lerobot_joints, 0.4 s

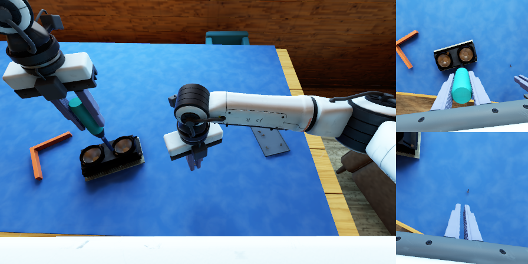R joints 66 12 -87 97 -114 91 62, 378 10 84, 0 0 -100, 38 -92 0, 9. L joints 100 57 -98 113 -85 88 68, 421 259 234, 0 0 -100, 23 -97 0, 33. Torso joints 408. Base. Head 0 56. Camera 141 0 605, 56 0 -83, 0 -100 0
{"right_j1.pos": 65.7, "right_j2.pos": 12.3, "right_j3.pos": -87.2, "right_j4.pos": 97.4, "right_j5.pos": -113.7, "right_j6.pos": 90.6, "right_j7.pos": 62.0, "right_grip.pos": 7, "left_j1.pos": 99.8, "left_j2.pos": 57.4, "left_j3.pos": -98.3, "left_j4.pos": 112.6, "left_j5.pos": -85.3, "left_j6.pos": 87.7, "left_j7.pos": 67.9, "left_grip.pos": 26, "t1.pos": 408.4, "forward.pos": 0.0, "left.pos": 0.0, "turn_left.pos": 0.0, "pan.pos": -0.1, "tilt.pos": 56.0}

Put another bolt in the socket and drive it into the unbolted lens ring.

{"right_j1.pos": 70.7, "right_j2.pos": 11.8, "right_j3.pos": -91.9, "right_j4.pos": 94.8, "right_j5.pos": -109.4, "right_j6.pos": 86.0, "right_j7.pos": 15.3, "right_grip.pos": 7, "left_j1.pos": 99.9, "left_j2.pos": 57.4, "left_j3.pos": -98.2, "left_j4.pos": 112.7, "left_j5.pos": -85.2, "left_j6.pos": 87.8, "left_j7.pos": 68.0, "left_grip.pos": 0, "t1.pos": 408.5, "forward.pos": 0.0, "left.pos": 0.1, "turn_left.pos": 0.0, "pan.pos": -0.1, "tilt.pos": 55.9}
